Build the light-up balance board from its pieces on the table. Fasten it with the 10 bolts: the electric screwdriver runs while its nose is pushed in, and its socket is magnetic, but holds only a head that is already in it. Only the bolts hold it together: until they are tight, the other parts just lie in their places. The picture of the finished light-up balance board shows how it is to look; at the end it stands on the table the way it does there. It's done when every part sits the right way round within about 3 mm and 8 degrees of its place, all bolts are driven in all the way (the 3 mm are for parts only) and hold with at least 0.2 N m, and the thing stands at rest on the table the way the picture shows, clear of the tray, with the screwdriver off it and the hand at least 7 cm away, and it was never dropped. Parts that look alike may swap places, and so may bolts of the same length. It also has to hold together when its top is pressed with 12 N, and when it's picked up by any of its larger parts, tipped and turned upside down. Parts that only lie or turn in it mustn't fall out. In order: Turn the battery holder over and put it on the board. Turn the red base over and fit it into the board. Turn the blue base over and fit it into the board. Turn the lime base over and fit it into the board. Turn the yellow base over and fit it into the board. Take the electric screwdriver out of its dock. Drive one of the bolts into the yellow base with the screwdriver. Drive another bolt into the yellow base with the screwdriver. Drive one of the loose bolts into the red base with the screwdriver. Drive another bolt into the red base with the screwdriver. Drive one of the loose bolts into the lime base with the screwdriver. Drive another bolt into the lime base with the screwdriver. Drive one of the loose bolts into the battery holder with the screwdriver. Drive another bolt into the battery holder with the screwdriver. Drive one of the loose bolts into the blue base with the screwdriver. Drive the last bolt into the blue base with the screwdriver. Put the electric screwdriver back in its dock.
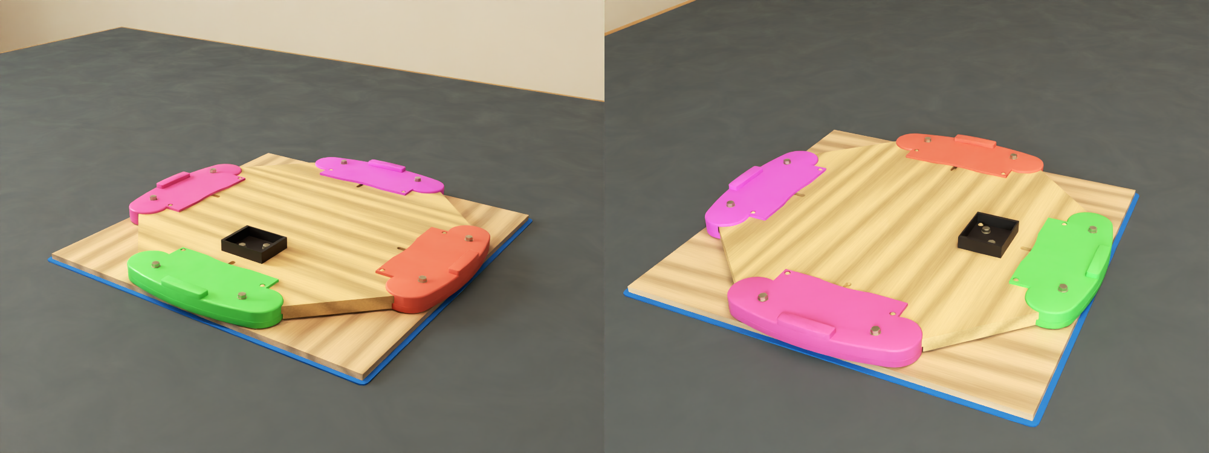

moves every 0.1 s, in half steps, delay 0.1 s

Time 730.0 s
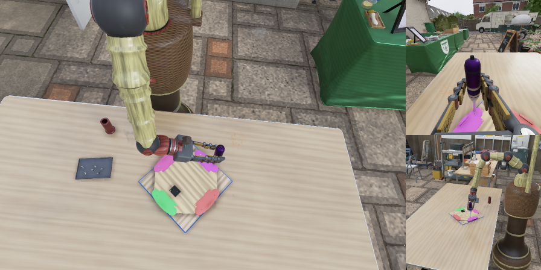C563 R530695327593535502502499400034e463570358

R496504501
R498506500
R498506500
R499504502
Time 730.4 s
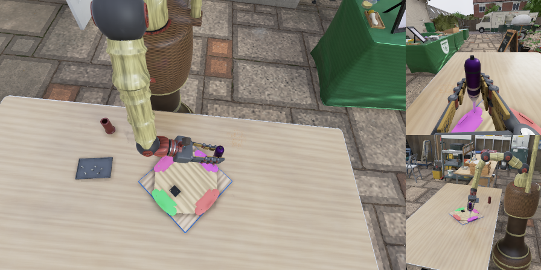C563 R530697327594535502502499400034e463572358

R497502503
R496500501
R498498499
R500496502
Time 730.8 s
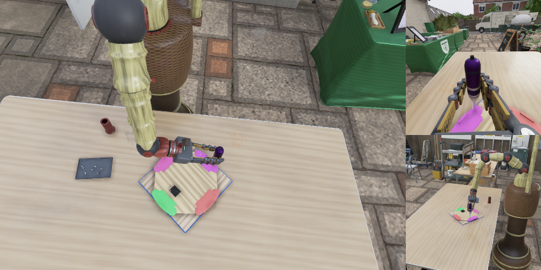C563 R530698327594535502502500400034e462573357

R501494504
R497494505
R495494503
hold
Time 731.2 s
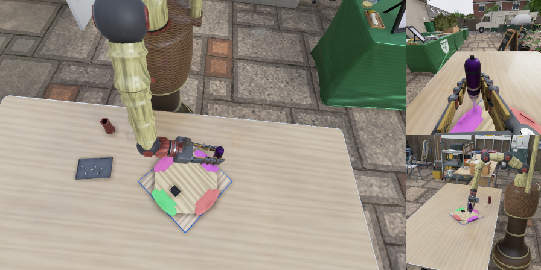C563 R530698327593536502502499400034e463573358

R498496500
hold
hold
R498494500500500500500
hold
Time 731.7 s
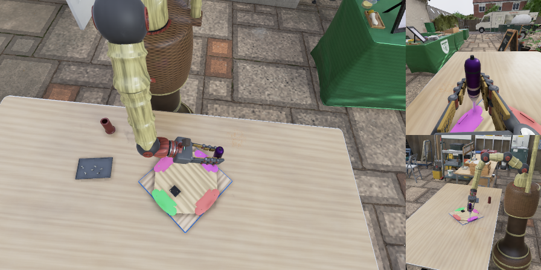C563 R530698327594535502502500400034e462574357

hold
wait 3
R499496502
R497498503
R497500503
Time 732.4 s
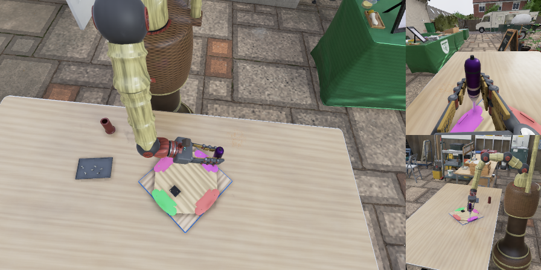C563 R530698327593535502502500400034e462574357

R497502503
R499502502
R499504502
R499506502
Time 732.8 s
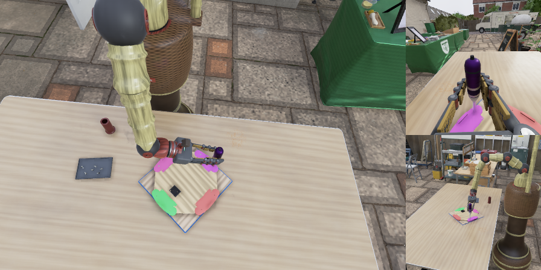C563 R530699327594535502502500400034e462575357

hold
hold
R499502504498500500500
R499502502
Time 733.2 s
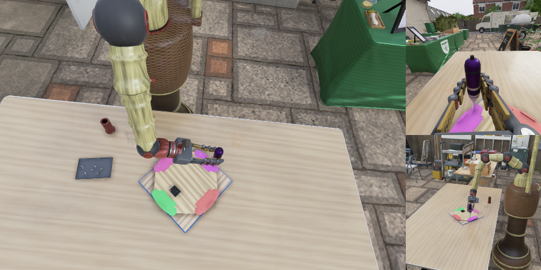C563 R530700327594535502502500400034e462575357

R499502502
hold
R499502504
hold
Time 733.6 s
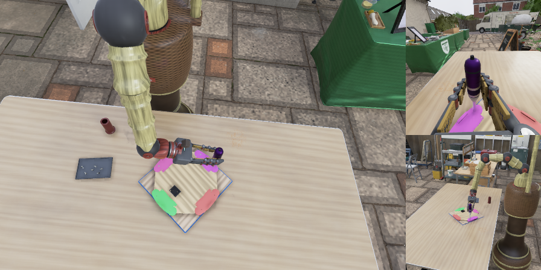C563 R530700327594535502502500400034e462576357

hold
R497502503
hold
R499504502
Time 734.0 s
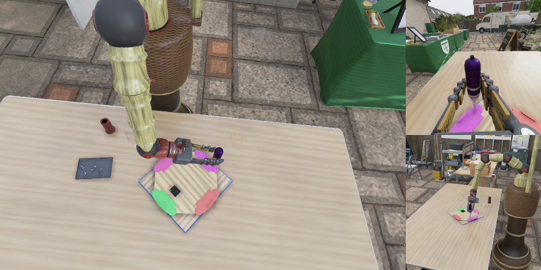C563 R529700327594535502503500400034e462576357

hold
hold
hold
hold
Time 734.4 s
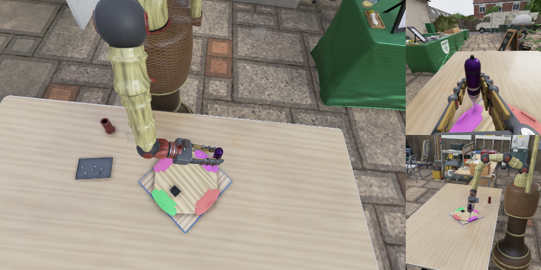C563 R529700327594535502503500400034e462576357

R499502502
hold
hold
hold
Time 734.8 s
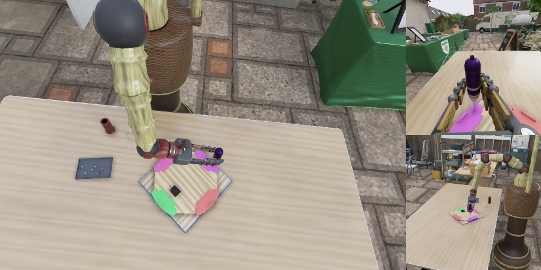C563 R529700327594535502503500400034e462576357

R499502502
hold
hold
R499502504
